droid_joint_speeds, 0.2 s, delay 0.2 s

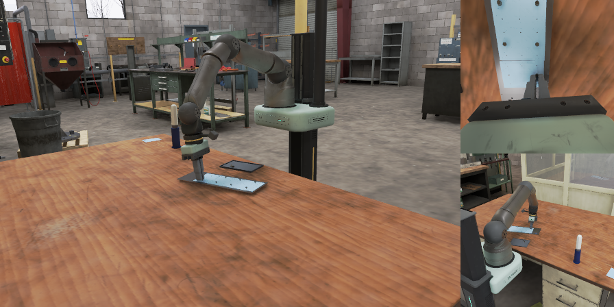R joints -10 67 14 67 -7 47 -95, 649 223 784, -5 12 -99, 90 43 1, 5. Torso joints 555. Base. Camera 1337 1318 1209, -58 -77 -26, -79 61 -3

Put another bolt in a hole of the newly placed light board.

[-0.14, -0.11, -0.25, 0.19, 0.29, -0.26, 0.97, 0.96, 0.000, 0.000, 0.000, 0.00]
